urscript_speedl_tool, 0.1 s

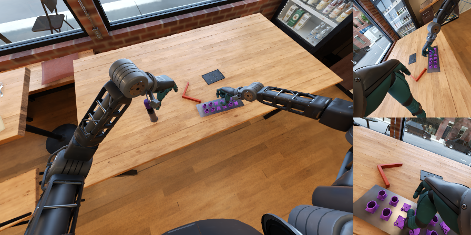R 272 662 416, -23 96 -13, -30 5 95, 20, tips 17 23 107, 17 71 108, 7 44 74, -10 40 66. L -40 433 283, 0 100 0, -66 0 -75, 70, tips 15 11 123, 15 -104 124, 6 -44 74, -10 -40 66. Base. Head -15 66. Camera 703, 0 91 41, 100 0 0

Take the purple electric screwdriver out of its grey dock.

speedl(in_tool([0.000, 0.000, 0.000, 0.00, 0.00, 0.00]), a=5) # right
rq_move(203) # right
set_thumb([0.000, 0.000, 0.000]) # right
set_index([0.000, 0.000, 0.000]) # right
set_middle([0.000, 0.000, 0.000]) # right
set_ring([0.000, 0.000, 0.000]) # right
speedl(in_tool([-0.196, 0.088, -0.004, 0.00, 0.00, 0.61]), a=5) # left
rq_move(125) # left
set_thumb([0.001, -0.085, 0.009]) # left
set_index([0.000, 0.083, 0.010]) # left
set_middle([0.000, 0.000, -0.021]) # left
set_ring([0.000, 0.000, -0.016]) # left
set_base([0.000, 0.000, 0.00])
set_head([0.00, 0.00])
